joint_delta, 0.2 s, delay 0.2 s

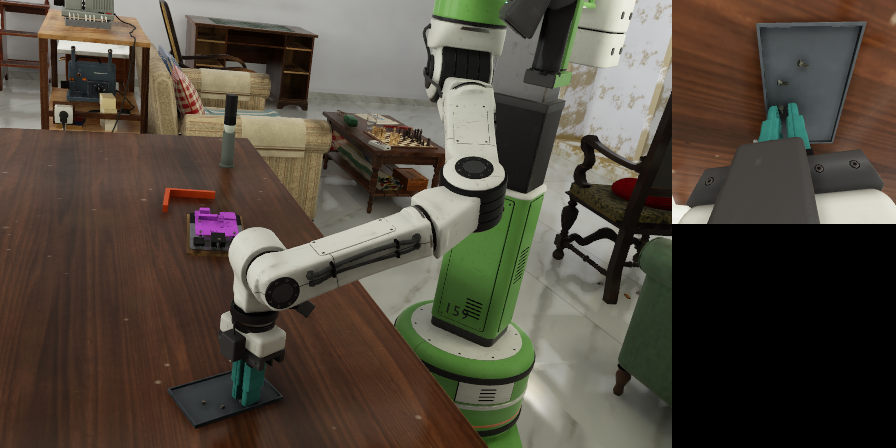R joints -38 71 101 66 -77 -73 -23, 878 -5 17, 0 0 -100, -15 -99 0, 12. Torso joints 430. Base. Camera 1533 517 629, -79 -49 -36, -56 82 13

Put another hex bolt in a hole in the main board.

R504505512496490510499500
